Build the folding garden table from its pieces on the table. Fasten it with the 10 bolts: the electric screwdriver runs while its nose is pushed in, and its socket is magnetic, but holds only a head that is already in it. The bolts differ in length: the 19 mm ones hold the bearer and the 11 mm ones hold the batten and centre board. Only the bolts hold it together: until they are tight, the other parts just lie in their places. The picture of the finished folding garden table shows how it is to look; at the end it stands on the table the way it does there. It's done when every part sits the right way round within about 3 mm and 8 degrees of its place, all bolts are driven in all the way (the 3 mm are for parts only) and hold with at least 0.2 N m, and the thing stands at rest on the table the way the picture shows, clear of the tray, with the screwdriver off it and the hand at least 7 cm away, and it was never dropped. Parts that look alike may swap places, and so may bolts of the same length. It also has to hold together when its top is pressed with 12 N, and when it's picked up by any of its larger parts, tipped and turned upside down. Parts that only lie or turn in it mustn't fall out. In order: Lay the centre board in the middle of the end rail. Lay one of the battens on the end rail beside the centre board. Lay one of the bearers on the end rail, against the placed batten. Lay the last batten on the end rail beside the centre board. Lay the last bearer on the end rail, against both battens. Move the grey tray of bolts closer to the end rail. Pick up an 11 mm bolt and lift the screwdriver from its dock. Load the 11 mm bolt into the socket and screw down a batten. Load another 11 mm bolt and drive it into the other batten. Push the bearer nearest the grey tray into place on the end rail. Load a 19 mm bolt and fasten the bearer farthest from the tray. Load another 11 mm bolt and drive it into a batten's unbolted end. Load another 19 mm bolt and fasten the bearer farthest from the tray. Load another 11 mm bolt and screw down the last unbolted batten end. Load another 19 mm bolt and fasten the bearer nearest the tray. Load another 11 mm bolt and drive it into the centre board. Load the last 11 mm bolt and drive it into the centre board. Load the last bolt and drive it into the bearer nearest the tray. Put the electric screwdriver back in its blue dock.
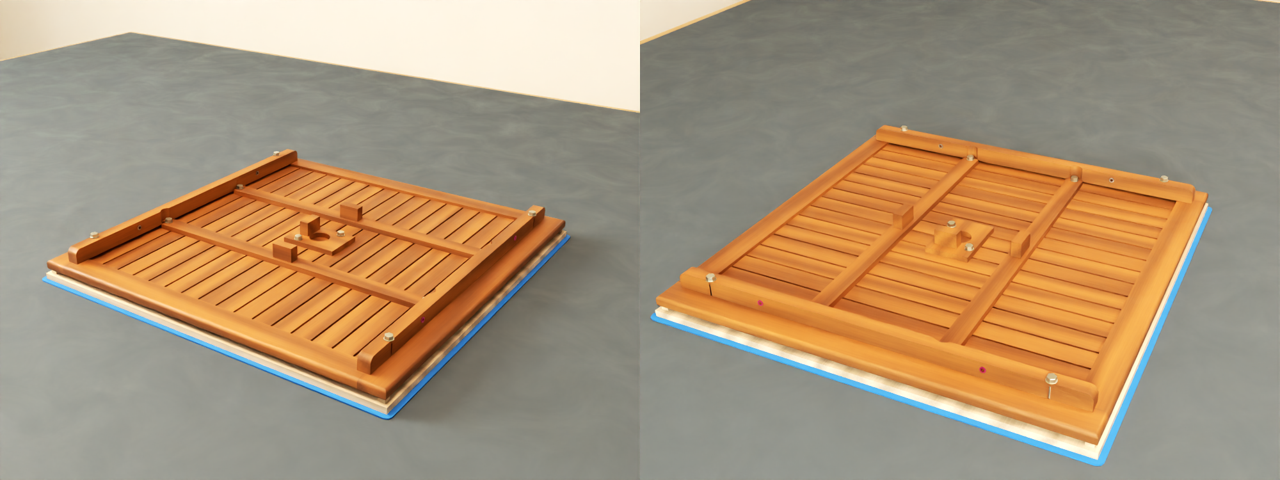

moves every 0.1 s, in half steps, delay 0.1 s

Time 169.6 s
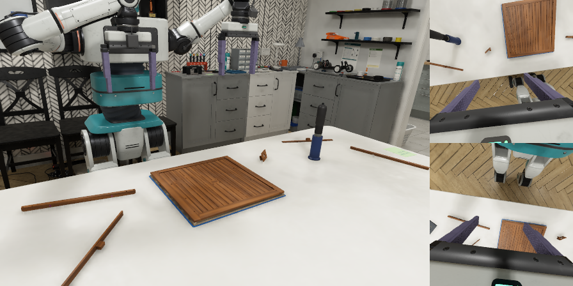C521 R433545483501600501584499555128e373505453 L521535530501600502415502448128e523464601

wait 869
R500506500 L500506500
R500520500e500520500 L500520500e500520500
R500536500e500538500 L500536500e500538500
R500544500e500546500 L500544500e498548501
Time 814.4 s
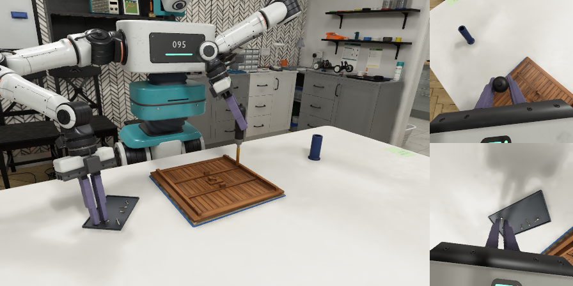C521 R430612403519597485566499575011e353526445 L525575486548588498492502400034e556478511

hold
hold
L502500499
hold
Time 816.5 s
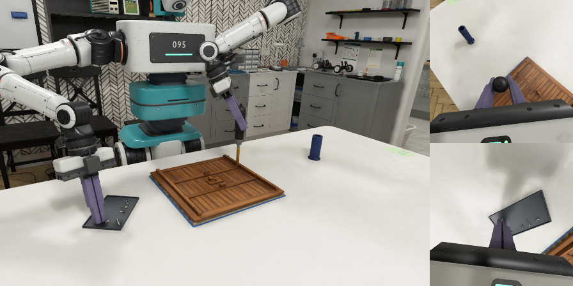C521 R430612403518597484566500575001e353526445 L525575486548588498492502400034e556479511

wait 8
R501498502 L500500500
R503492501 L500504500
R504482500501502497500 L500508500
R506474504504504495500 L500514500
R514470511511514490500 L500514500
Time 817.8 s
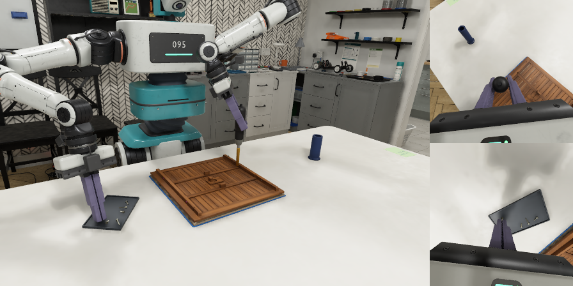C521 R431610403519597485566499575001e353526445 L525575486548588498492502400034e556479511

R526470516517524485500 L500512500
R536474522525536478500
R544480529531544473500 L502512499
R550484533536548470500
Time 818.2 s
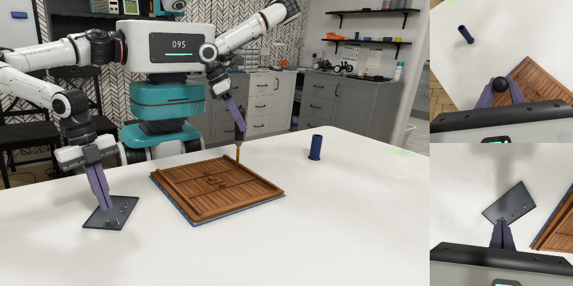C521 R435604407528596492577482561001e352525445 L524576486548588499492503400034e555479511

R553486533541550470500e496496502
R553486533544550473500
R553484533546548476500
R554484535549544477500 L502512499
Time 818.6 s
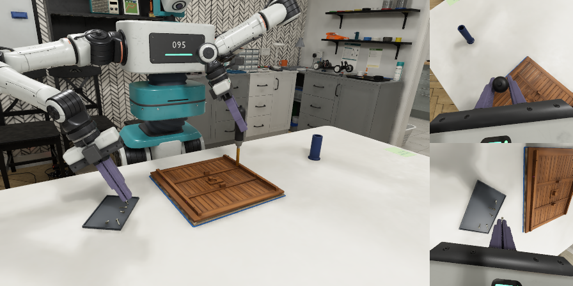C521 R447602415548588506586452518001e352524446 L525576486548588499492503400034e556480511

R551482534553542480500
R550480533556540482500
R552480532557538484500
R552482532560536485500 L500512500
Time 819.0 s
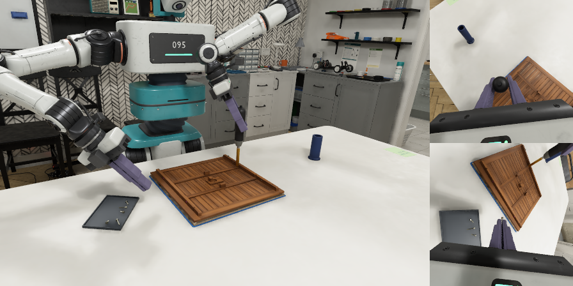C521 R458598424565574520575442468001e353527445 L525576486548588499492503400034e556480511

R550482533562534489500
R549480534563530492500
R549480534565526491500
R541482528559522492500
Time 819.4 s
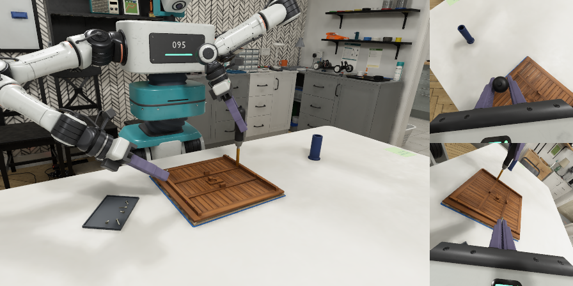C521 R468594431576557530559458431001e357532443 L524576486548588499492503400034e555480511

R535486525552516496500 L500512500
R528488519539512498500
R520492512526508498500
R510496506513504498500
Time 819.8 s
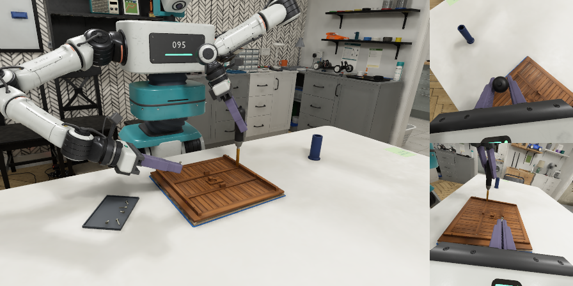C521 R478589438584537540545493411001e360538442 L524576486548588499492503400034e555480510

hold
R502500499500500500500 L501512502
Re503494496
R500502500
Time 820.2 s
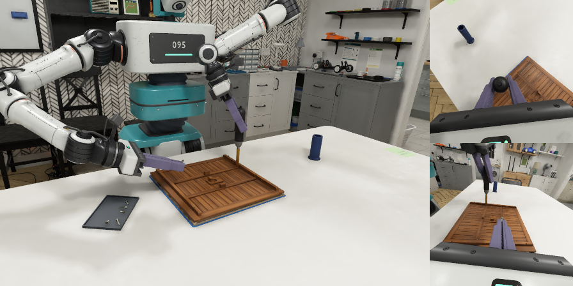C521 R479588439585534540543498410001e361539443 L524576486548588499492503400034e555480510

hold
L500512500
hold
hold
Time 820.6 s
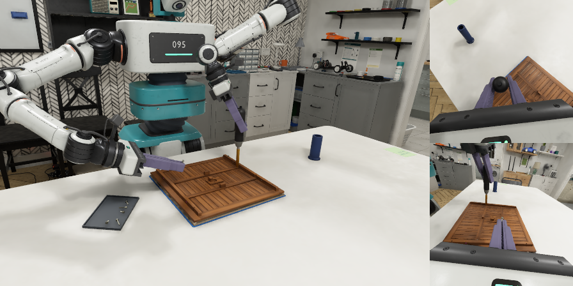C521 R479588439585534540543498410001e361538442 L524577486548588498492502400034e555480510

L502512499
hold
hold
L500512500
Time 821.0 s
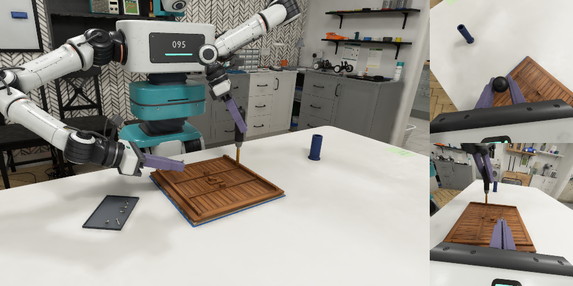C521 R479588439585535540543498410001e361538442 L525577486548588499492503400034e555480510

hold
hold
L502512499
hold
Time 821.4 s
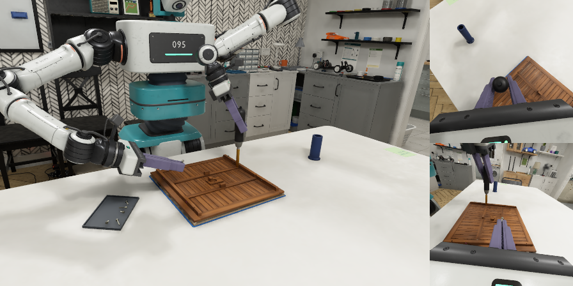C521 R479588439585535540543498410001e361538442 L524577486548588499492503400034e555480510

hold
hold
hold
hold
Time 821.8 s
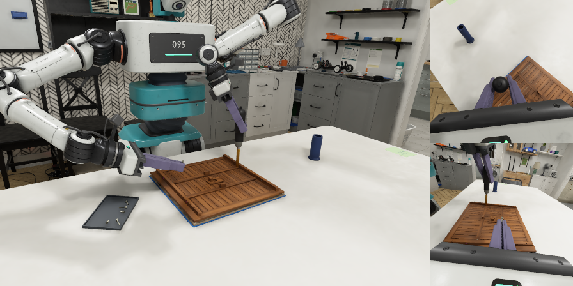C521 R479588439585535540543498410001e361538442 L525577486548588499492503400034e555480510

hold
hold
hold
hold
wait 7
